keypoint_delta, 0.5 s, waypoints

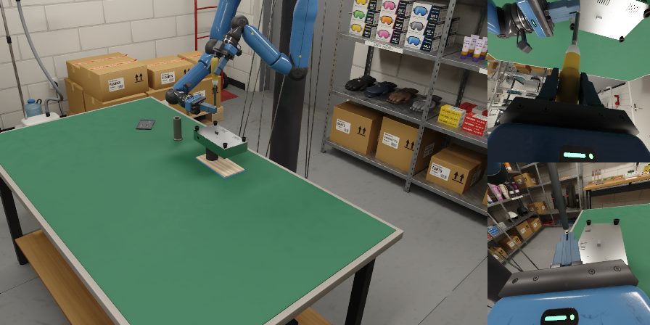R -110 753 1855, 87 7 -49, -49 0 -87, 2. L -108 569 1847, -47 79 -39, 65 1 -76, 39. Base. Camera 965, 2 48 88, 100 -3 0

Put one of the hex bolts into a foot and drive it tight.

R500500500498500496502500504 L502507500474500530524500471 B500500500
